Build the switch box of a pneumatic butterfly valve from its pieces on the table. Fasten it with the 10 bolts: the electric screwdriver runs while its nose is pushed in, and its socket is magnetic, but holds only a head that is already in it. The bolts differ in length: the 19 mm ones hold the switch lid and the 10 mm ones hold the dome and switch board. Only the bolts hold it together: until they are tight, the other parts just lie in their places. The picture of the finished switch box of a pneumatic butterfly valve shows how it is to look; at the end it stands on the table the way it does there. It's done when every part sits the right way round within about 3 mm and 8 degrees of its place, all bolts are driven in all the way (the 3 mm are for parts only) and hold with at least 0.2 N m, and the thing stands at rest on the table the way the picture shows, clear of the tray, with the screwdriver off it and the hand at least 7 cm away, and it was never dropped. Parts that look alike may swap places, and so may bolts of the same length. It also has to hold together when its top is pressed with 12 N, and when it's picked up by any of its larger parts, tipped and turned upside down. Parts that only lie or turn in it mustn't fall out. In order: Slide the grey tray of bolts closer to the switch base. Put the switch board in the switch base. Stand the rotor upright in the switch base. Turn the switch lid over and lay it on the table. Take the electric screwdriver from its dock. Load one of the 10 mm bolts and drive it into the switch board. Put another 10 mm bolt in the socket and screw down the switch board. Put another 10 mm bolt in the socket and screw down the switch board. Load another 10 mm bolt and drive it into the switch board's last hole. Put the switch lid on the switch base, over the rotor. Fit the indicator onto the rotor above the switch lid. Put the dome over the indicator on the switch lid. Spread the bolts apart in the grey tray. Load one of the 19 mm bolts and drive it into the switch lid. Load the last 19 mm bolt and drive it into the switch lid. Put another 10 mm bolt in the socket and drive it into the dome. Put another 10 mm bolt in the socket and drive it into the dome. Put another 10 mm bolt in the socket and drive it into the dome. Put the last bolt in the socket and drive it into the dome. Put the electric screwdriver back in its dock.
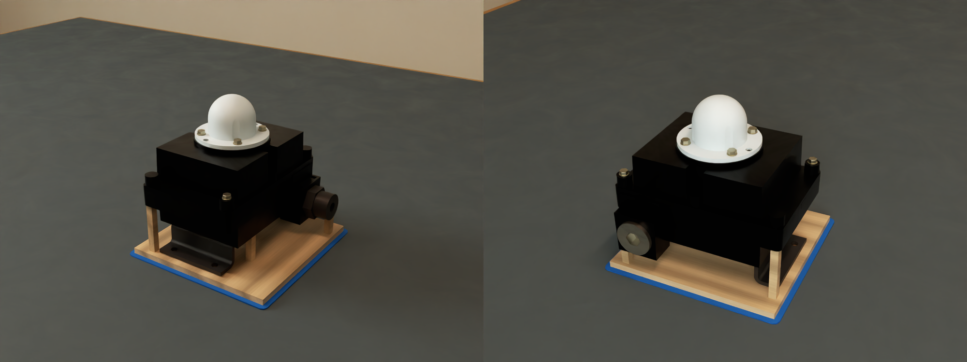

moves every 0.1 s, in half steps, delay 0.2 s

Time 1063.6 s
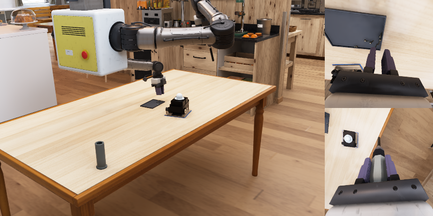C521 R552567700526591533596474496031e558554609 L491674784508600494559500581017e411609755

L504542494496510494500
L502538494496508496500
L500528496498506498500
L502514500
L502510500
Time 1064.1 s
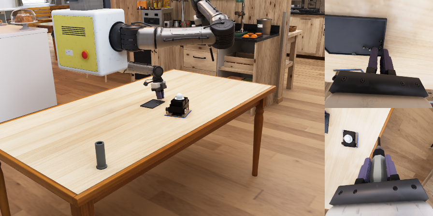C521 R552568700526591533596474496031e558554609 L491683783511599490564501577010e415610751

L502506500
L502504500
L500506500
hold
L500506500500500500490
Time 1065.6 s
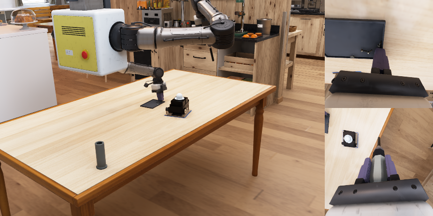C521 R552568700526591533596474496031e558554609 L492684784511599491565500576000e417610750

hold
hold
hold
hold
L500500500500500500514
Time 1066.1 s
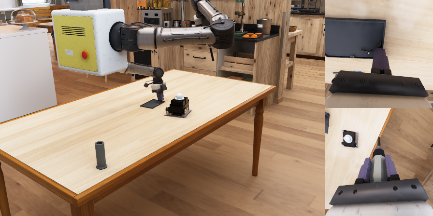C521 R552567700526591533596474496031e558554609 L492684783511599491565500576000e417610750

L500502500500500500509
hold
hold
hold
L502498500
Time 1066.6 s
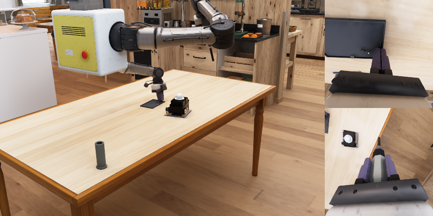C521 R552567700526591533596474496031e558554609 L491684784511599491565500576009e417610750

hold
L502492502
L498482502
L496466504
L494452506
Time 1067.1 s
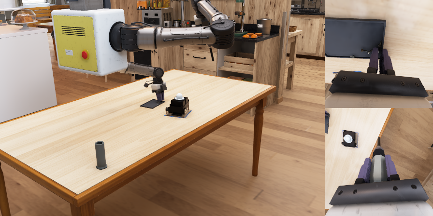C521 R552567700526591533596474496031e558554609 L492684783511599490565500576008e417610751

L494452506
L494464506
L496482502
hold
hold
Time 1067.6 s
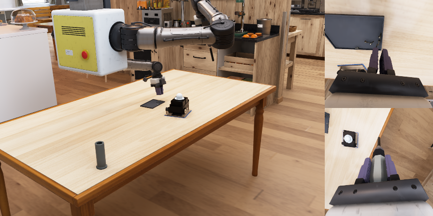C521 R552567700526591533596474496031e558554609 L490674785511599491565500576008e410609755

L502500500
hold
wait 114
L496504502502498502500
L492512506506494506500
L484522513510490514500
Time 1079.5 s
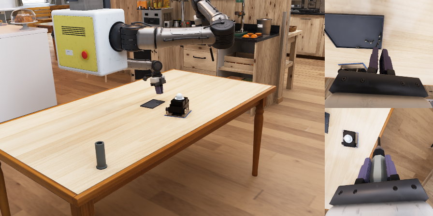C521 R552567700526591533596474496031e558554609 L490673785511599491565500576008e410609756

L477532519513486518500
L475534519515484520500
L475536517515486518500
L484528511510490512500
L494522506
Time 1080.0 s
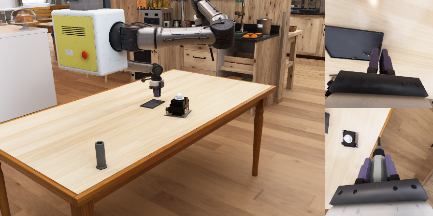C521 R552568700526591533596474496031e558554609 L484681789496600502555500583008e413609753

L498514500
L500510498
L500508498
L502506500
L502506500
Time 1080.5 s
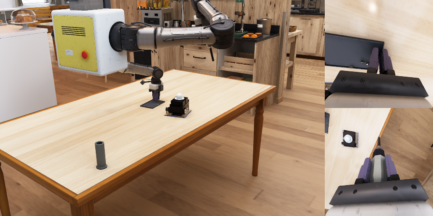C521 R552568700526591533596474496031e558554609 L483685790494600504553500585008e415610752

L500506500
L500506500
hold
hold
hold
hold
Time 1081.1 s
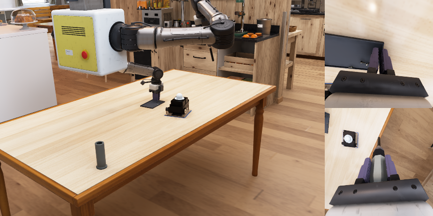C521 R552568700526591533596474496031e558554609 L483685790494600504554500584007e416610751

hold
L500506500502498500497
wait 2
L500506500500500502508
L500506500500500502497
hold
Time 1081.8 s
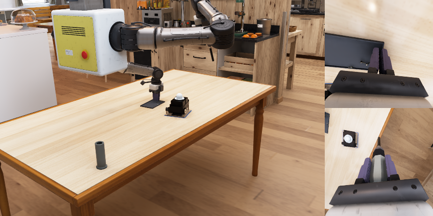C521 R552568700526591533596474496031e558554609 L483685790494600504553500585006e416610751

hold
L498506500502500500508
hold
hold
hold
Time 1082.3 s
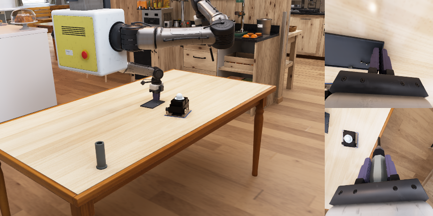C521 R552568700526591533596474496031e558554609 L483685789494600504553500585005e416610751

hold
hold
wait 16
L496506498
L494506494
L490506488
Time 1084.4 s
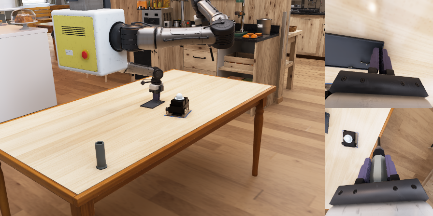C521 R552567700526591533596474496031e558554609 L483685789494600504553499584006e416610751

L489506484
L487506482
L483506477
L481506475498502500500
L479506471498504502500
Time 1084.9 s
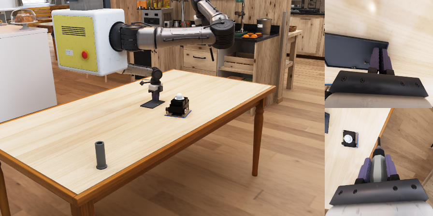C521 R552567700526591533596474496031e558554609 L482685787494600505553499585006e411612752

L479508469498504502500
L479508465500504502508
L477508465
L477508467500502502500e470510505
L479510467498504502500
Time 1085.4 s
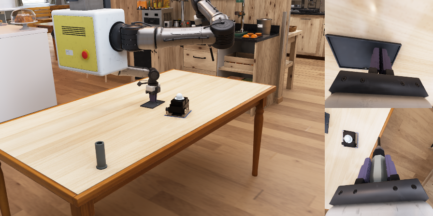C521 R553567700526591533596474496031e558554609 L478685781494600505555499583004e403616754

L477510467498504502497
L477510465
L504500504500500500500
hold
hold
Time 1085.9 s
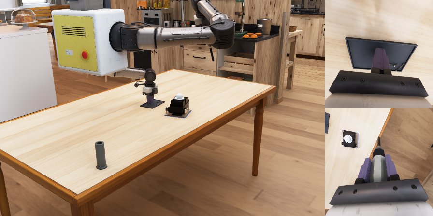C521 R553567700526591533596474496031e558554609 L473684773495600505557499582000e395618755

hold
hold
hold
hold
hold
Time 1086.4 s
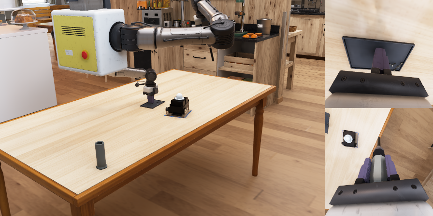C521 R552567700526591533596474496031e558554609 L475684775495600505557499582000e398617755

hold
hold
hold
hold
hold
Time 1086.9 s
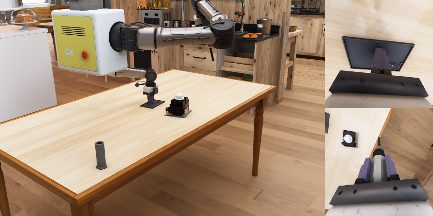C521 R552567700526591533596474496031e558554609 L475684775495600505557499582000e398617755

hold
hold
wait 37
L500500500500500500514
L500498500500500500511
L500492500
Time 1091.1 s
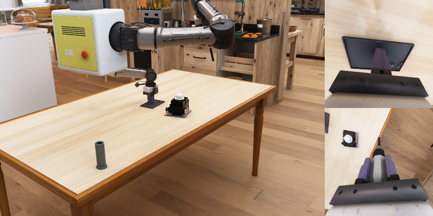C521 R552567700526591533596474496031e558554609 L475684775495600505557499582000e398617755

L506484502
L512478508500498500500
L522474515
L529474521500496500500
L535474525
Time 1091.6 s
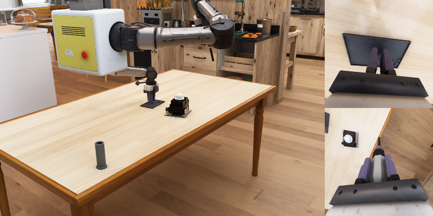C521 R552568700526591533596474496031e558554609 L476681776494600505557499582011e398616756

L535476523500498500500
L527480519500498500500
L520488513
hold
hold
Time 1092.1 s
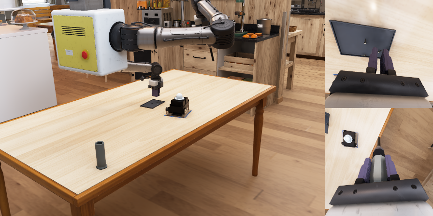C521 R552567700526591533596473496031e558554609 L484675782494600504555500584011e407611756

hold
hold
hold
L502500500
hold
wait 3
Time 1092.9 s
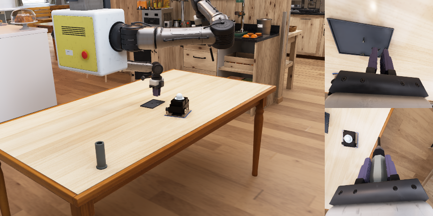C521 R552568700526591533596474496031e558554609 L484675782494600505555499584011e408611755

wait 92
L500504506
L500512512
L501522522500502502500
L505530528500506502500
L505530526
L503524516
L500518506
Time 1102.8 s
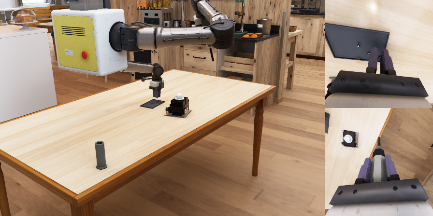C521 R552568700526591533596474496031e558554609 L485680787493600504557500582011e414609753

L500512500
L500508500
hold
hold
hold
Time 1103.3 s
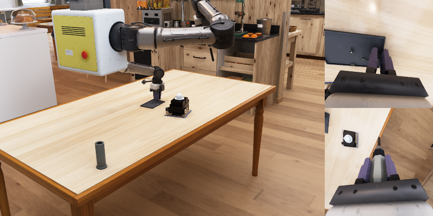C521 R552567700526591533596474496031e558554609 L485684788493600505557500582011e416609751

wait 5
L502500500
L504502500500502498500
L506504502
L504504502
L504504500
L502504498
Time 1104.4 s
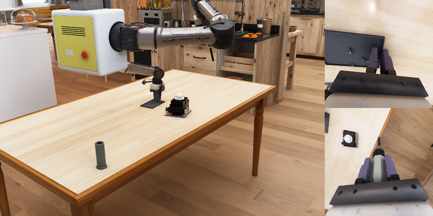C521 R552568700526591533596474496031e558554609 L485684788494600505558499582011e417609751

L502504498
hold
hold
hold
L500504500
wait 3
L500504498500500500497
hold
hold
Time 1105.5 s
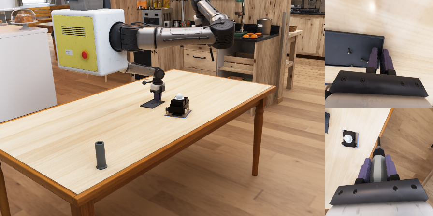C521 R552568700526591533596474496031e558554609 L486685788495600505558499582011e418609750

L500504498500498502508
hold
L500504498500500500497
hold
L500504500500500500497
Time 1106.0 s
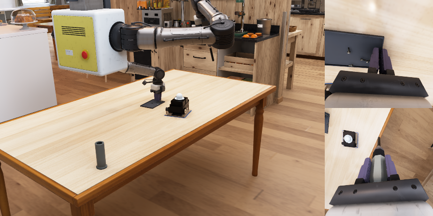C521 R552567700526591533596474496031e558554609 L486685788494600505557500582006e418609750

L500500500500500500500
hold
L500500500
hold
L502500500500500500508
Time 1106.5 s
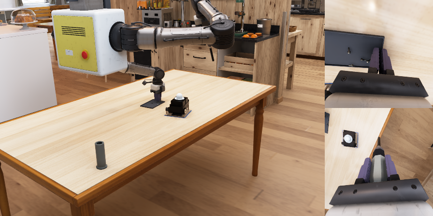C521 R552568700526591533596474496031e558554609 L486685788495600505557499582006e418609750

hold
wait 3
L500498500
L500494500
L500490500
L498486498
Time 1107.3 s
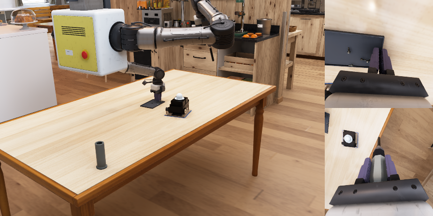C521 R552567700526591533596474496031e558554609 L486685788495600505557499582006e417609750

L490488490
L481492481
L473498473
L469500469
L467502467
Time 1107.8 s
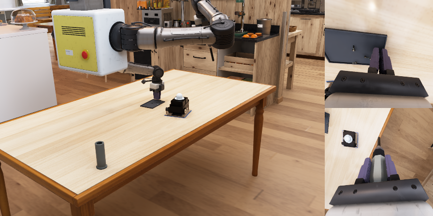C521 R552567700526591533596474496031e558554609 L483682785495600505557499582006e409612754

L467502469
L469502469
L469502469
L469502469
L467502467
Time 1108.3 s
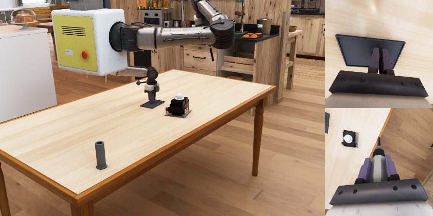C521 R552567700526591533596474496031e558554609 L476682778495600505557499582006e399616755

L471504471
L477508475
L488510486
L496510494
L500508500
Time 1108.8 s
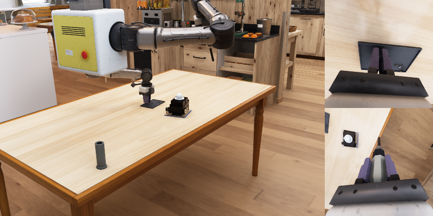C521 R552568700526591533596474496031e558554609 L468683770495600505557499582006e389620755

L502506500
hold
hold
hold
hold
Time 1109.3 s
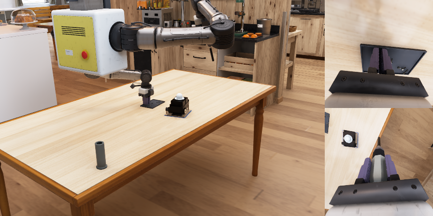C521 R552567700526591533596474496031e558554609 L468685770495600505557499582006e389621755

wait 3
L500500500500500500514
L500500500500500500503
hold
L502494500
L504484498500502498500
L516470487496504494500
L529462475492508492500
L535462471490510490500
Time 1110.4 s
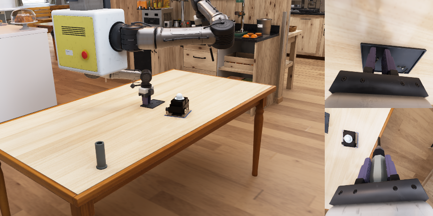C521 R552568700526591533596474496031e558554609 L468684769495600505558499582013e389620755

L531470475492508492500
L518482485496504494500
L508492494498502498500
hold
hold
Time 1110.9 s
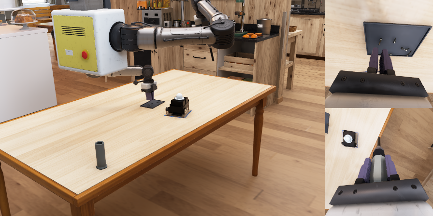C521 R552567700526591533596474496031e558554609 L475676763503600499563499578008e390619755

hold
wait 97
L502502502500500500504
L510504506500502500500
L520504511500504500500
L531506517500508500500
